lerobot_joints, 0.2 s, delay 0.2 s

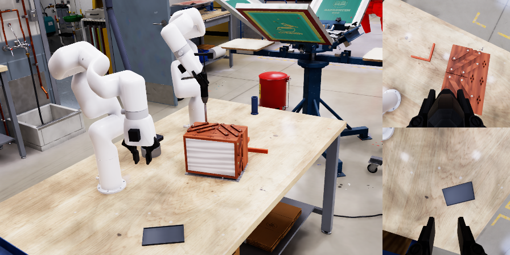R joints 0 -24 -17 129 -7 74 -127, 399 -450 290, 0 0 -100, 91 41 0, 34. L joints 40 -27 20 118 -21 87 -91, 298 72 400, 44 25 -86, 49 -87 -1, 32. Camera 1299 -1315 907, -57 73 -39, 80 59 -7
{"right_j1.pos": 0.3, "right_j2.pos": -24.0, "right_j3.pos": -16.6, "right_j4.pos": 129.0, "right_j5.pos": -7.0, "right_j6.pos": 74.3, "right_j7.pos": -126.9, "right_grip.pos": 39, "left_j1.pos": 40.2, "left_j2.pos": -27.0, "left_j3.pos": 20.5, "left_j4.pos": 118.1, "left_j5.pos": -21.4, "left_j6.pos": 87.0, "left_j7.pos": -91.1, "left_grip.pos": 36}

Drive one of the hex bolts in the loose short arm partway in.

{"right_j1.pos": 0.3, "right_j2.pos": -24.0, "right_j3.pos": -16.6, "right_j4.pos": 129.0, "right_j5.pos": -7.0, "right_j6.pos": 74.3, "right_j7.pos": -126.9, "right_grip.pos": 39, "left_j1.pos": 40.2, "left_j2.pos": -27.0, "left_j3.pos": 20.5, "left_j4.pos": 118.0, "left_j5.pos": -21.4, "left_j6.pos": 87.0, "left_j7.pos": -91.1, "left_grip.pos": 0}
